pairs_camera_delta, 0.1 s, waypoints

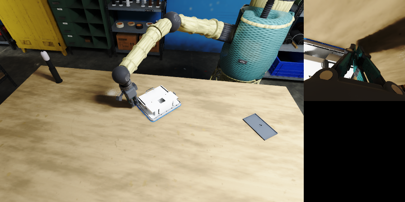R -106 8 969, 17 57 80, -60 -58 55, 6. Base. Camera 750, -1 -68 -73

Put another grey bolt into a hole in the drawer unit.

position x=+0 y=+1 z=+3 rotation rx=-0.1 ry=-0.2 rz=+0.1 grip=-6 | base forward=+0 left=+0 turn_left=+0.0
